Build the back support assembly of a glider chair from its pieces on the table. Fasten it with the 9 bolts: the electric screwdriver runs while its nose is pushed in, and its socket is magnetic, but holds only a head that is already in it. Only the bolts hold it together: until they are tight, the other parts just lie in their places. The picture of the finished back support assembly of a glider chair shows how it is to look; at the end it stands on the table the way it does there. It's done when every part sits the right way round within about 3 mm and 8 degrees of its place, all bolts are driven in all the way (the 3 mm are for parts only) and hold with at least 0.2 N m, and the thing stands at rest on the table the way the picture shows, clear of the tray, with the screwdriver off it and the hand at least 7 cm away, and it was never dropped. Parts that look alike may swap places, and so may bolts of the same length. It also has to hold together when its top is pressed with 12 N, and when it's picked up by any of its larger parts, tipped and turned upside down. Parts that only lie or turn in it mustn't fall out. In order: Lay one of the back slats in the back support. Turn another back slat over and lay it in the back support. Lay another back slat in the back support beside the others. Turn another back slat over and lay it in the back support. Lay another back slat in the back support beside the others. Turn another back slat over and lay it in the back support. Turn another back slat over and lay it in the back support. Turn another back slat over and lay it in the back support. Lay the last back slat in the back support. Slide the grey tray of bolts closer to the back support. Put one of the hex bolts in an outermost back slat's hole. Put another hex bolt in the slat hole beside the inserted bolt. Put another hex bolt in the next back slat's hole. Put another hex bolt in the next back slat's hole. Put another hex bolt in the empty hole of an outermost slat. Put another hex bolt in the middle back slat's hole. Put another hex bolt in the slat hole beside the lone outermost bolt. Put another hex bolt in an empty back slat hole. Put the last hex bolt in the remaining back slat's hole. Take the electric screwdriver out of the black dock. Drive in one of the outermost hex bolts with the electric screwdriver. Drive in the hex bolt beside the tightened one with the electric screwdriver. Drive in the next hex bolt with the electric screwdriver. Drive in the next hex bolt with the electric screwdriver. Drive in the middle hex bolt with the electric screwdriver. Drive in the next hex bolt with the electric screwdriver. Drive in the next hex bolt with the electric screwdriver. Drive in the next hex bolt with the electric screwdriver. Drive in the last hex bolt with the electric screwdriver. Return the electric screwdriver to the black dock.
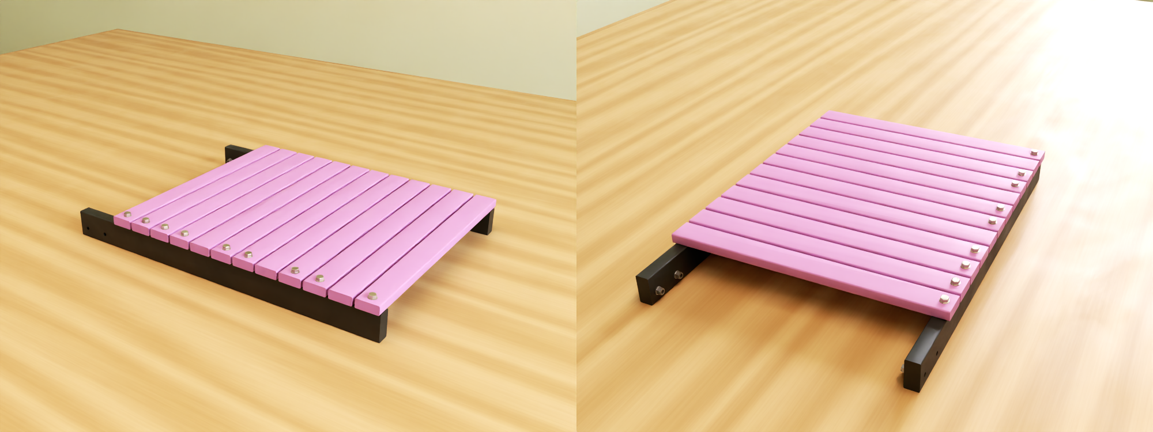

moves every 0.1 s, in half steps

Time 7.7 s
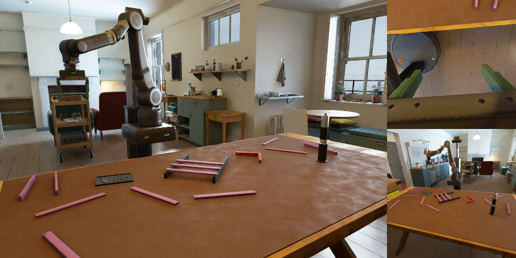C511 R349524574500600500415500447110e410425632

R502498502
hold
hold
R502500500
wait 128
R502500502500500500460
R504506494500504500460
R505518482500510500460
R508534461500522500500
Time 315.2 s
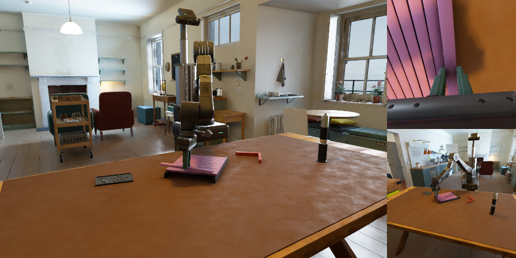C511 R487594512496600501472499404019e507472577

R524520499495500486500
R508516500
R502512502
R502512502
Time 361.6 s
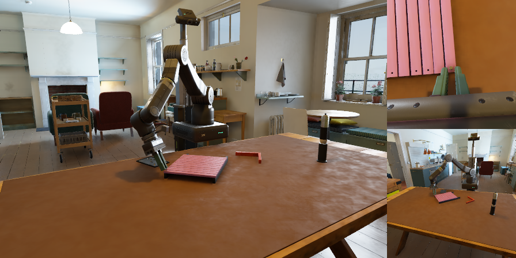C511 R463598519541589482471494404012e474475582

hold
hold
hold
hold
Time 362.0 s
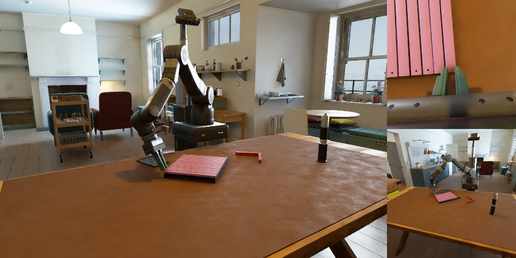C511 R463598519541589482471494404012e474475582

hold
hold
hold
hold
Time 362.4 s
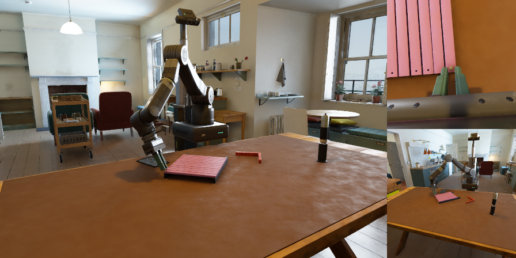C511 R463598519541589482471494404012e474475582

hold
hold
hold
hold
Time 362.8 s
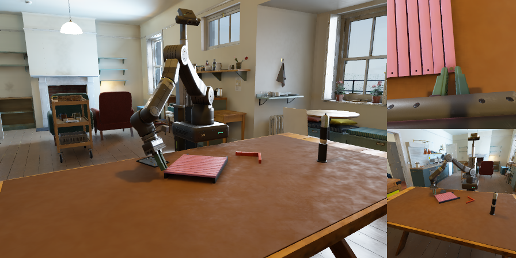C511 R463598519541589482471494404012e474475582

hold
hold
hold
hold
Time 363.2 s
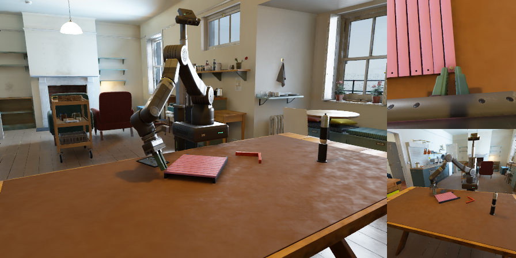C511 R463598519541589482471494404012e474475582

hold
hold
hold
hold
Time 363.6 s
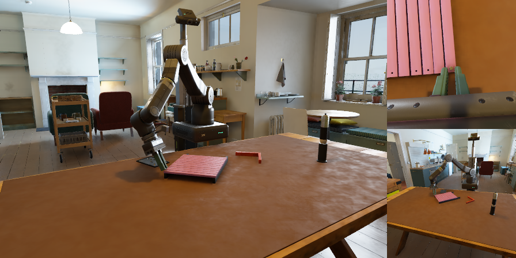C511 R463598519541589482471494404012e474475582

hold
hold
hold
hold
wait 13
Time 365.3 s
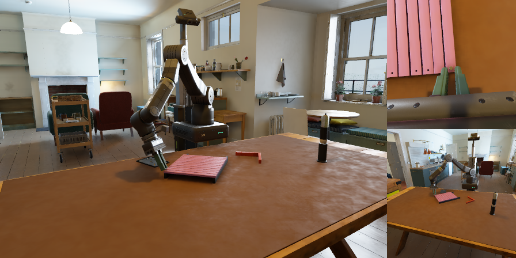C511 R463598519541589482471494404012e474475582

R500492506
R497482510502502500500
R489476521512510497507
R484480533524522495500
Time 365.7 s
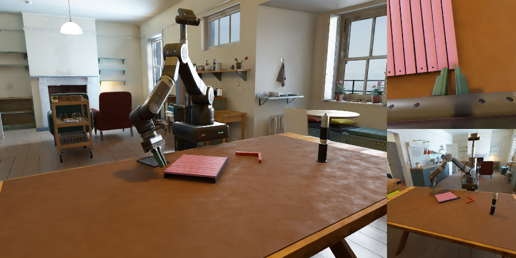C511 R461594522541590485466500406012e474473583

R477486545536532492500
R471492556546540491500
R466496564550542493500
R462500570550544495500
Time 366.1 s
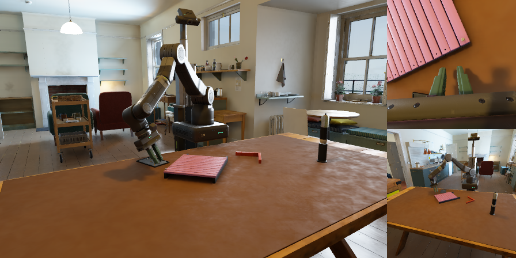C511 R455593534544590502441530425019e470473584

R462502572550544497500
R462502570552542501500
R462502568552540503500
R462502570552540505500
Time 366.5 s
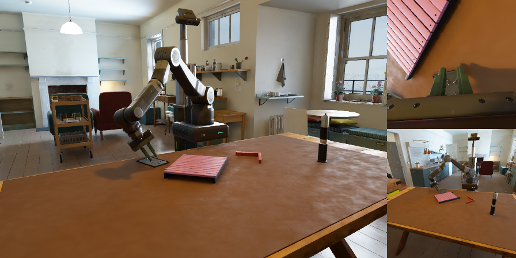C511 R447594547547586518424550458019e464476585

R462504570553540509500
R462504570553540511500
R464506568553538513500
R466508566553538515500
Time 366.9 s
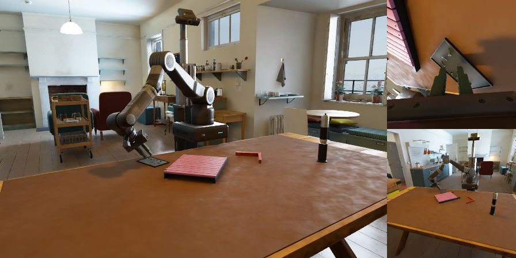C511 R438595564549578538414550509019e457482586

R470506562553536517500
R471504558553534519500
R477504551551532521500
R481506543549530523500
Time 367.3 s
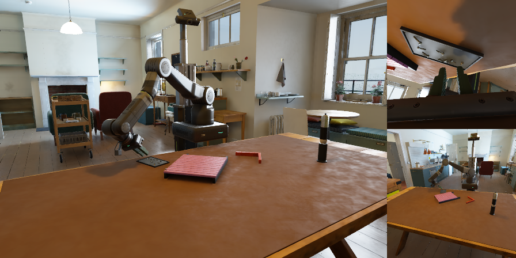C511 R432596575551568553416527546019e452489586

R484506533545524521500
R489504521537518518500
R497504512527514512500
R500502508519510509500
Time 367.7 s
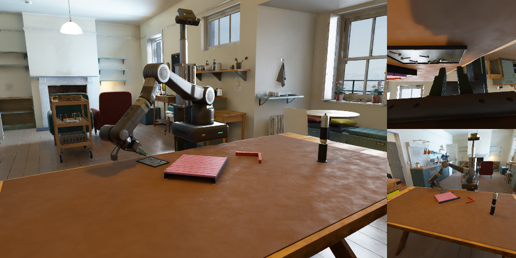C511 R430598579551559562421504561019e450496584

R500502504510506505500
hold
hold
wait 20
R502500504500500502494
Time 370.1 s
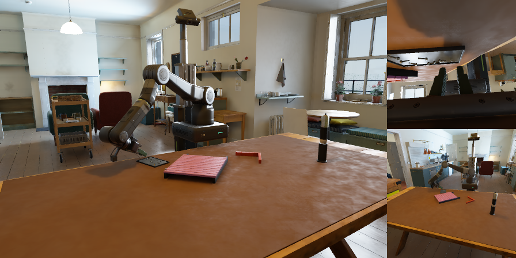C511 R430598579551558563422501563019e450497584

R508504507
R513508511500498500500
R513512513500496500504
R511514515
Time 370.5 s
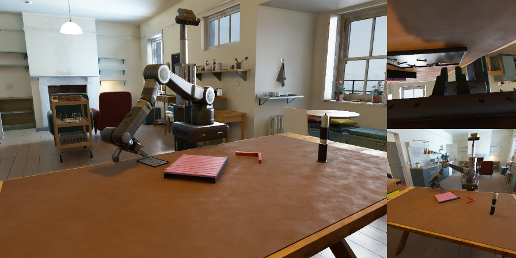C511 R432600581550558564421500562013e450497584

R509512513
R507512510
R504510508
R504506506
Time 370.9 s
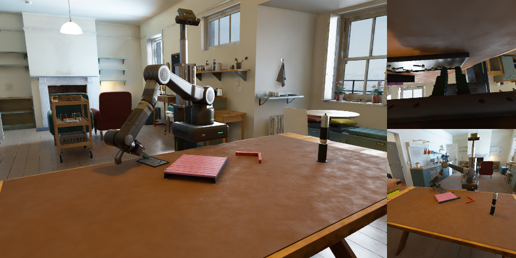C511 R433603583550558564421500561013e450497583

R502504504
R502506504
R502504502
R502502502
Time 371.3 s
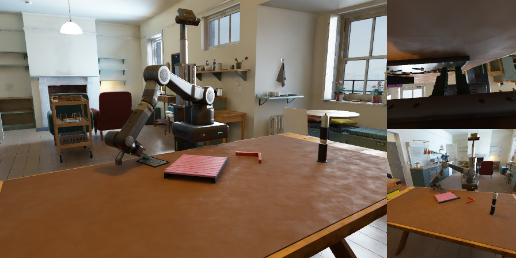C511 R434604583550558564421500561013e450498583

R502500500500500500496
hold
hold
hold
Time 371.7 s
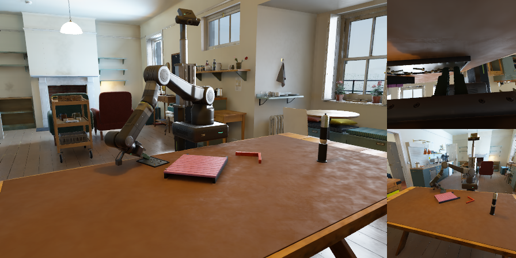C511 R434604583550558564421500561008e450498583

R500500504500500500492
hold
hold
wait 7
R502496500
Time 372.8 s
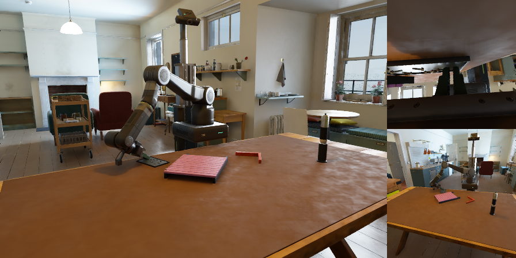C511 R434604583550558565421500561006e450498583

R504482498498498502500
R506466492492494500500
R511452481476484495500
R520448471463474490500
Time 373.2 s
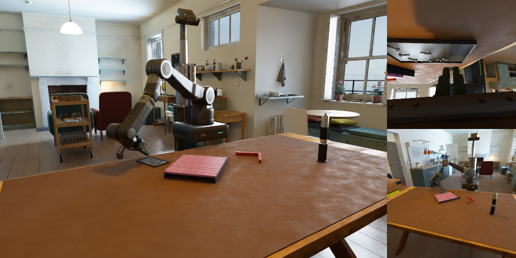C511 R435598581547562562418506557006e453491584

R529450456453464489500
R537458448451456489500
R541464441451452489500
R542470439453452489500
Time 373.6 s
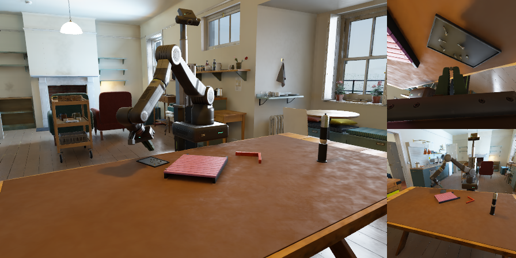C511 R443588568534580549406529517006e465474586

R542478439453450491500
R544482437455448491500
R546486437457446493500
R548490435460444494500
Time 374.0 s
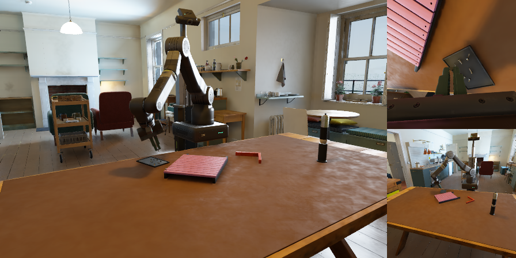C511 R453585555523592532411533469006e476465588

R548494435460444494500
R546498435460444496500
R542502437462442498500
R540506439464442498500
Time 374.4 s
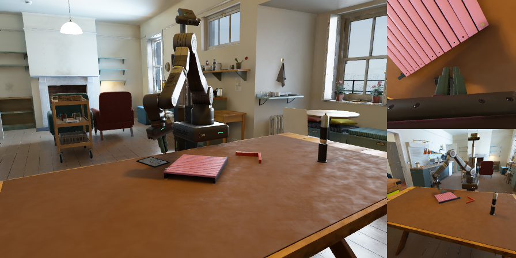C511 R462585540515598514434520427006e485461588

R539512444466444500500
R537516450470448502500
R528518462476454503500
R519520475482466503500
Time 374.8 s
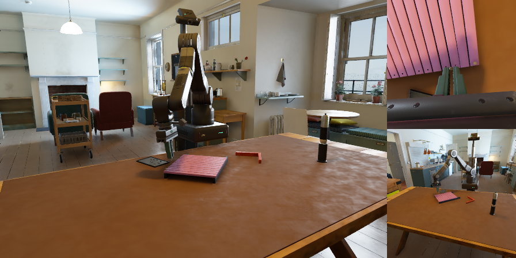C511 R469589530512599499465503406006e491461586

R509520487490480501500
R504516496496492500500
R502508500498498500500
hold
